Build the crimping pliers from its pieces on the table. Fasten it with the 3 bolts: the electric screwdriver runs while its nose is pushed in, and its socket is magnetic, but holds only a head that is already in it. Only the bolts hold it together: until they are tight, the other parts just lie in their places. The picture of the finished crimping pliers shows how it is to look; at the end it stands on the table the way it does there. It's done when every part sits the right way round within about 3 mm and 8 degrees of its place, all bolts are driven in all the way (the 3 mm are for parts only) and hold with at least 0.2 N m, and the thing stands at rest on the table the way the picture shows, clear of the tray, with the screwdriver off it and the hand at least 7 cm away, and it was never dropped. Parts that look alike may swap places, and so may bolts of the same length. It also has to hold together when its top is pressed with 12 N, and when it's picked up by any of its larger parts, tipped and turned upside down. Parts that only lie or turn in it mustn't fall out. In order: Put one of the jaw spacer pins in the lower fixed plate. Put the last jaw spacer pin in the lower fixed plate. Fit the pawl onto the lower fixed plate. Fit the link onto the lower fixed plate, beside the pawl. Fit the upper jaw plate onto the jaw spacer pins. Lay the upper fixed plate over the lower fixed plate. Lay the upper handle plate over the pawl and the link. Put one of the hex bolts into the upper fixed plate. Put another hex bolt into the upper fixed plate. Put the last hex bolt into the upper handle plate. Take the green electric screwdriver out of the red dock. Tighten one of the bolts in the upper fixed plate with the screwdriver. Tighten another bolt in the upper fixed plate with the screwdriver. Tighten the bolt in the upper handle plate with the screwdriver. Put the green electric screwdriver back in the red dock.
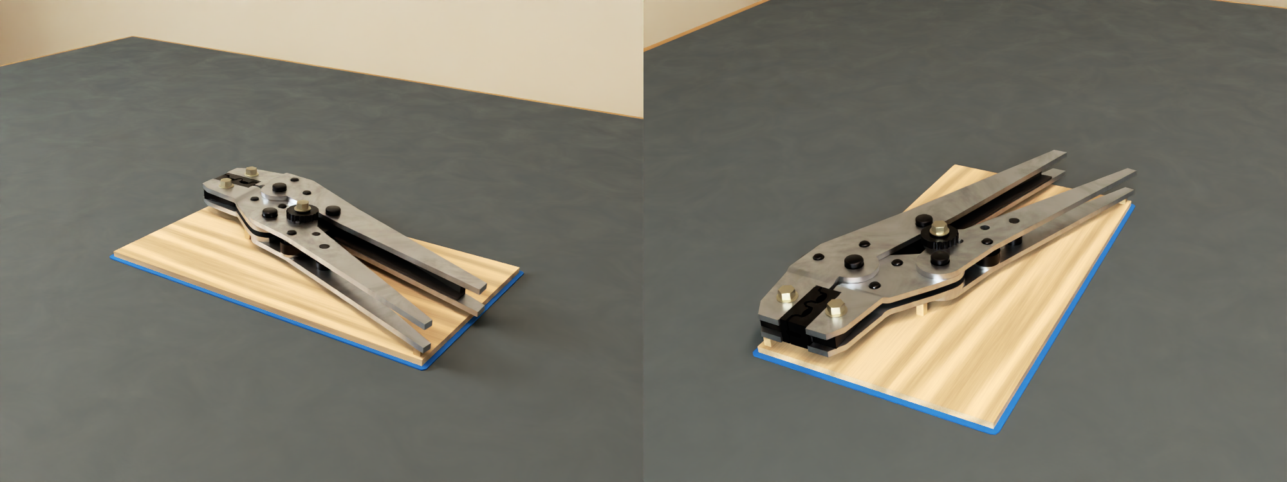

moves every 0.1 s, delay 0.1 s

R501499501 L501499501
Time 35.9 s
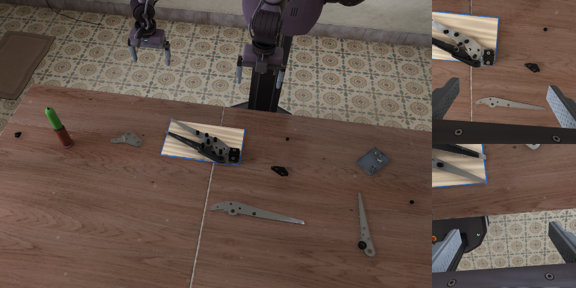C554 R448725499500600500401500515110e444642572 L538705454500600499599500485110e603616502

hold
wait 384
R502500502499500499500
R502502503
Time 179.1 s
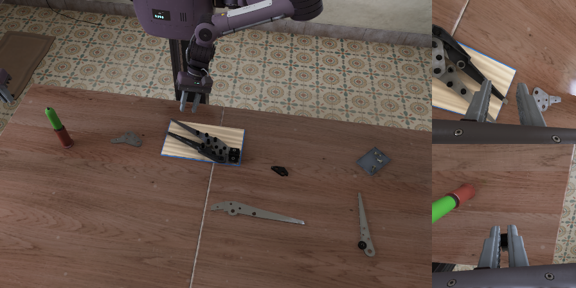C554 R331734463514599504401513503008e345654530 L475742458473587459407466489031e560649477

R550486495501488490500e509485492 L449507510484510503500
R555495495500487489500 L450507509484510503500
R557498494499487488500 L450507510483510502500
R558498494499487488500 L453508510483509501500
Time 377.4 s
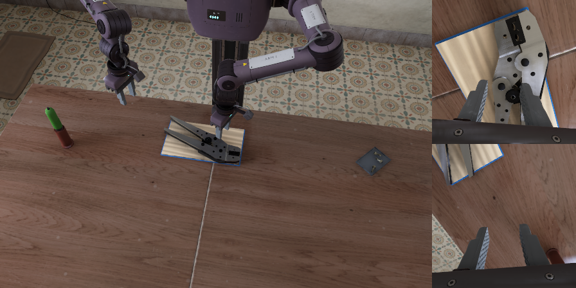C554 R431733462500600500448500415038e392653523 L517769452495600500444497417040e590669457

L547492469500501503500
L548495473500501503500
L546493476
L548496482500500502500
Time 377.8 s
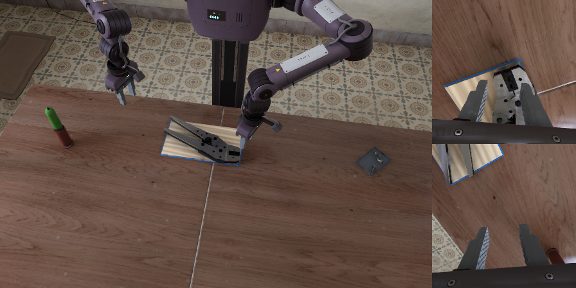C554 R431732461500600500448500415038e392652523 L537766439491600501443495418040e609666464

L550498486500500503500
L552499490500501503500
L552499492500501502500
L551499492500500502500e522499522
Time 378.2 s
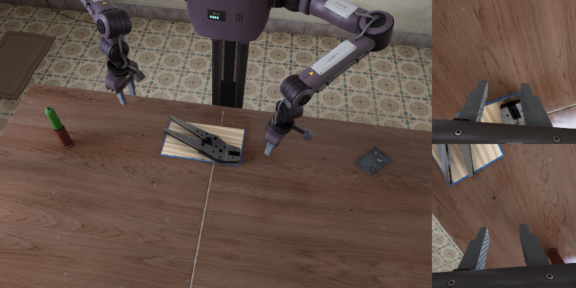C554 R431732462500600500448500415038e392652523 L560765433487599501442493419040e624667476

L550499491500500502500
L551499491500501502500
L551500492500501502500
L551500493500501503500
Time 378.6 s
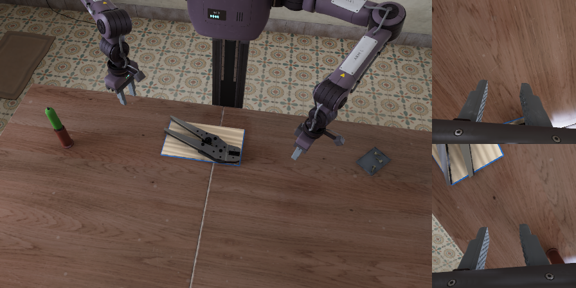C554 R431732461500600500448500415038e392652523 L582765428483599502442492419040e633667486

L551501494500501503500
L551500494500500502500
L550500496501500502500
L551500501500501502500
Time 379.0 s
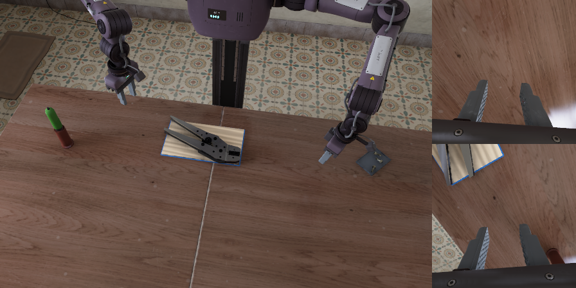C554 R431732461500600500448500415038e392652523 L605765425479598503441490420040e636669491

L553500506500501502500
L554498511500500502500
L553497513500500502500
L552498513500501502500
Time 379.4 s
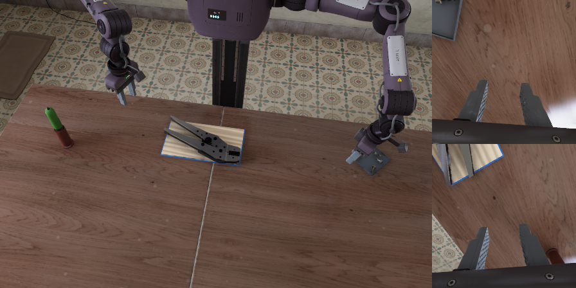C554 R431732461500600500448500415038e392652523 L629765428475597503441488420040e639670495

L550499513500501502500
L550500513500501502500
L549500513501501502500
L544499511501500502500e481509470
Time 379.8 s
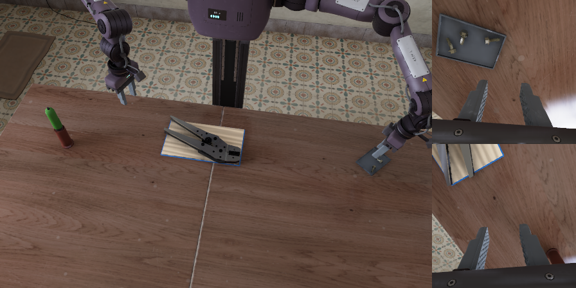C554 R431732461500600500448500415038e392652523 L653766433471596504440486421040e635672490

Re501501498 L536498508e480513472
L525496506499500500500
L513498506
L506499505
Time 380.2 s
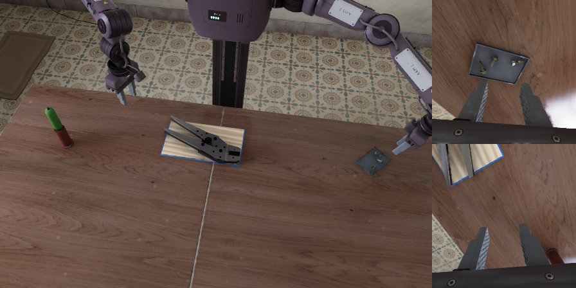C554 R431732461500600500448500415038e392652523 L667765436469595505441485421040e630676482

hold
hold
hold
hold
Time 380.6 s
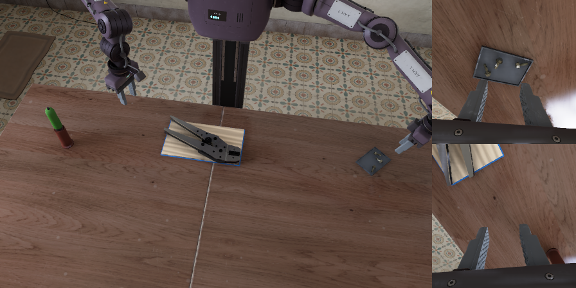C554 R431732461500600500448500415038e392652523 L668765437470595505441485421040e630677482

hold
L499499502
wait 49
B500504500
B501514500
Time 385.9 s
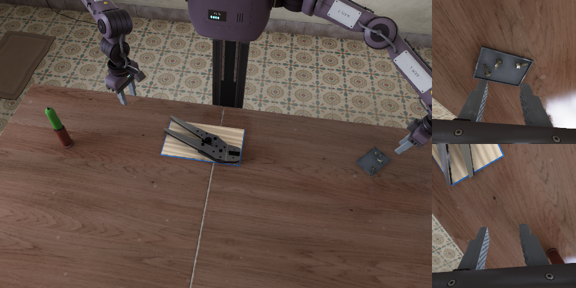C554 R431732461500600500448500415038e393652523 L668765437470595505441485421040e630677482

B502526500
B503533500
B502530501
B501517501
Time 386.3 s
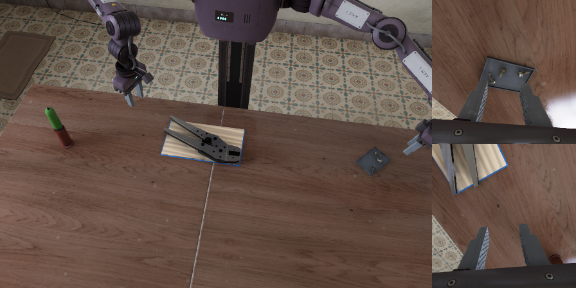C554 R442732459500600500448500415038e405652520 L679765434470595505441485421040e642677479

hold
hold
hold
hold
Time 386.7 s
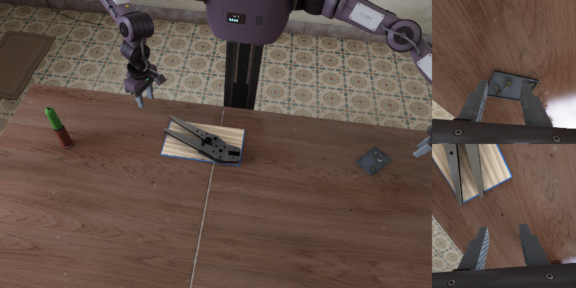C554 R444732459500600500448500415038e405653521 L681764433470595504441485421040e644676479

hold
hold
hold
hold
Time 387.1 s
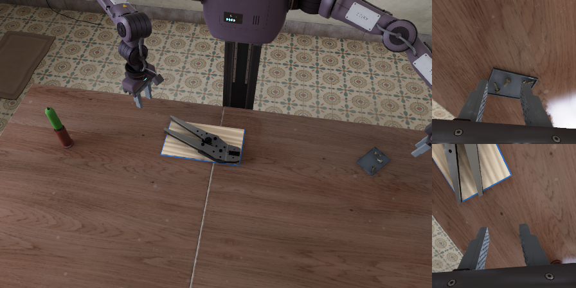C554 R445732458500600500448500414038e406652520 L682766434469595505441485421040e644677479

hold
hold
hold
hold
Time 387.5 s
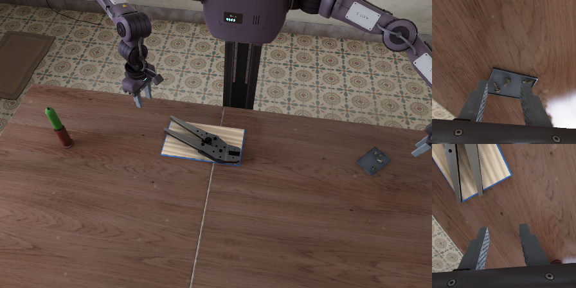C554 R445732458500600500448500415038e406652520 L682765434470595505441485421040e644677479

hold
hold
hold
hold
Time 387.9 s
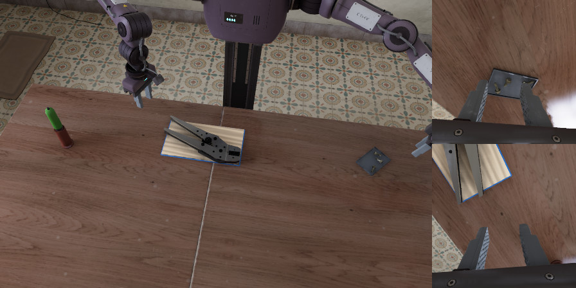C554 R445732458500600500448500415038e406652520 L682765434470595505441485421040e644677479

L498499502500500500480
L494502503501502499500
L488506505502505498500
L478510508504509497500
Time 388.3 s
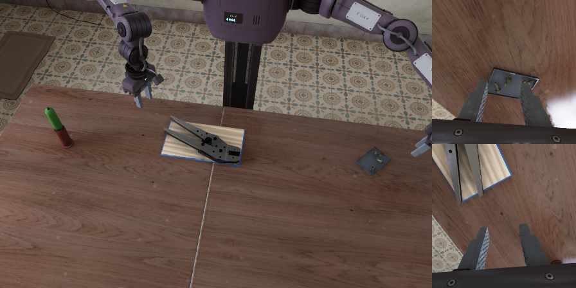C554 R445732458500600500448500415038e406652520 L680767434471595507438487423036e644676480

L469513511506513496500
L464516512506515496500
L466520513506514496500
L474523510505510498500
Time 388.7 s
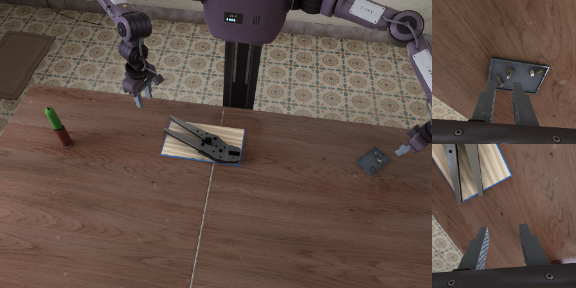C554 R445732458500600500448500415038e406652520 L667774438479596519424496435020e648673484

L483522505503506499500
L492516503
L498509502
L500503502500500500500
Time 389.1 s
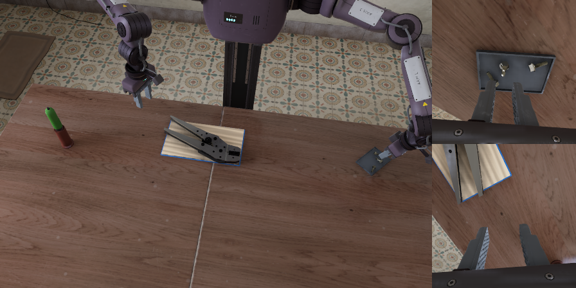C554 R445732458500600500448500415038e406652520 L661782440482595525419500441020e646676482

hold
hold
hold
hold
hold
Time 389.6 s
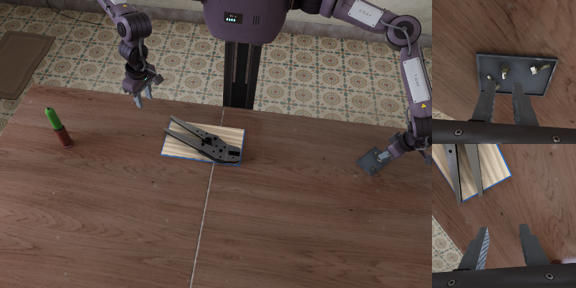C554 R445732458500600500448500415038e406652520 L661783440482595525419500441020e646676482

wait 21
L499502501
L500506502
L500510501e495513495
L499513500
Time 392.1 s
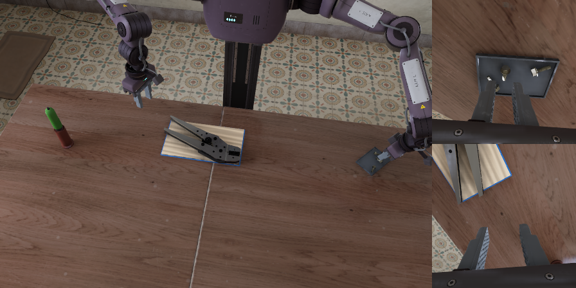C554 R445732458500600500448500415038e406652520 L662785440482595525419500441020e645679481

L499515501
L499513500
L499509500
L499505501
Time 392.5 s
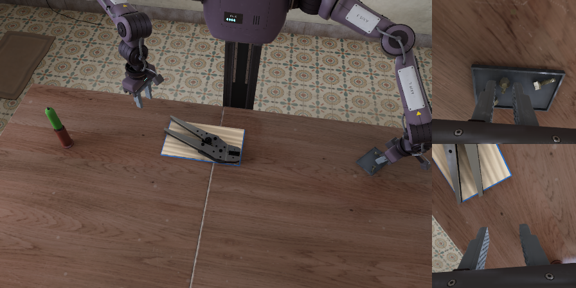C554 R445732458500600500448500415038e406652520 L662792440482595525419500441020e643683479

L499501501
L499501502
hold
hold
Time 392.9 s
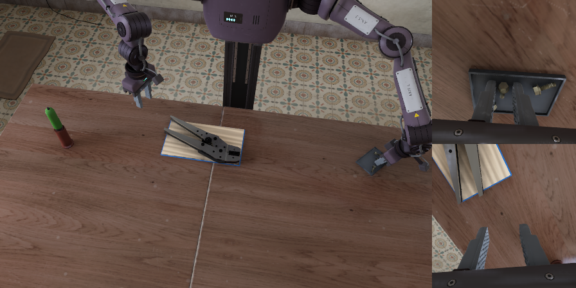C554 R445732458500600500448500415038e406652520 L661792440482595525419500441020e643684479

L500501502500500500480
hold
hold
hold
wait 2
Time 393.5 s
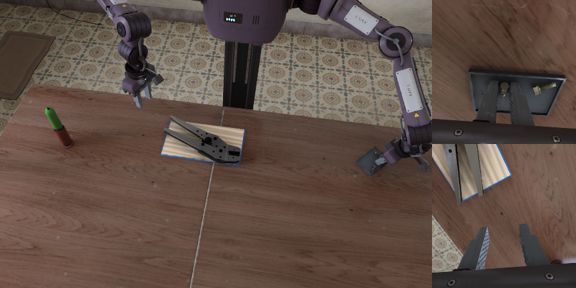C554 R445732458500600500448500415038e406652520 L661792440482595525419500441014e643684479

hold
L500500502
L500497501
L500492501
L500486502
L500482501
L499481501
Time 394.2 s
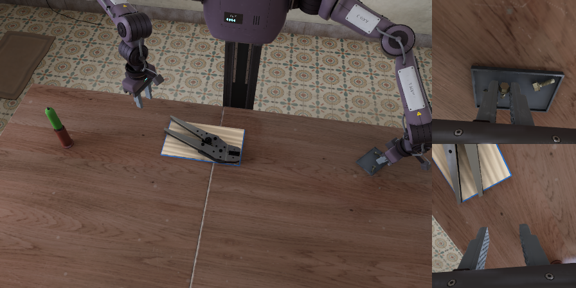C554 R445732458500600500448500415038e406652520 L662789440482595525419500441014e644681480

L499484502
L499488502
L500493502
hold
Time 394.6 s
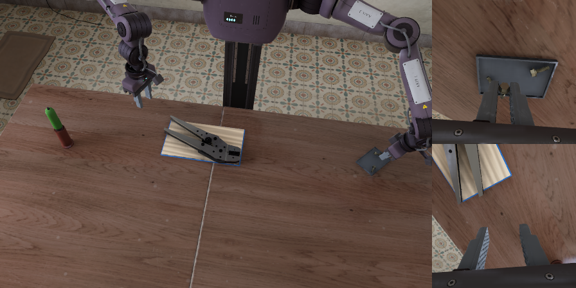C554 R445732458500600500448500415038e406652520 L662783440482595525419500441014e646678482

L499499501
hold
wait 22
L497497501500501501500
L492494501499503502500
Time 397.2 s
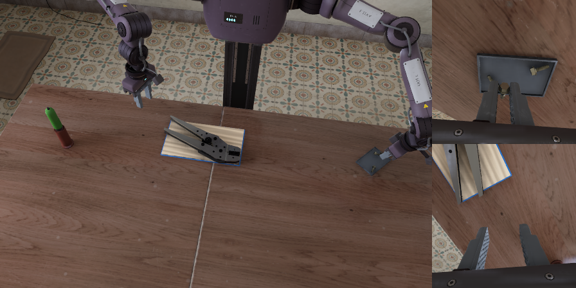C554 R445732458500600500448500415038e406652520 L662783440482595525419500441014e646678482

L485490501498506504500
L475485502497511507500
L465480503496515510500
L458474503494518512500
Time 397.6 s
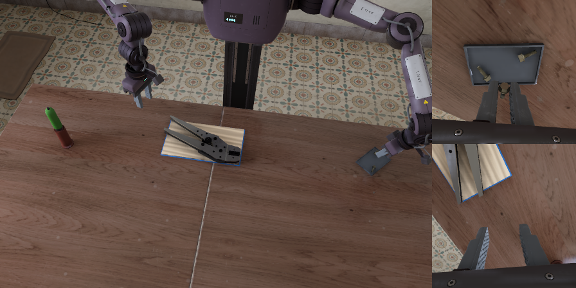C554 R445732458500600500448500415038e406652520 L653778440477594524412491453014e649674487

L454471504493519514500
L452471505493519514500
L451473505492520514500
L450477504491520515500
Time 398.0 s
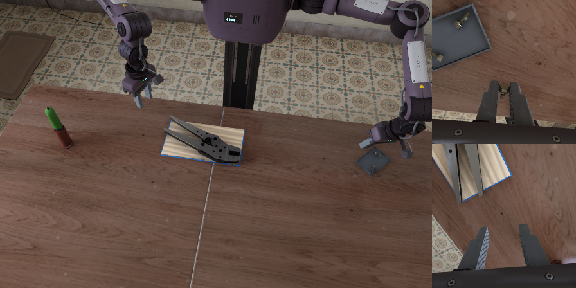C554 R445732458500600500448500415038e406652520 L633766441466591522407469482014e654672495

L448482504490520515500
L447488504488520515500
L446493503487520515500
L444497503487520515500
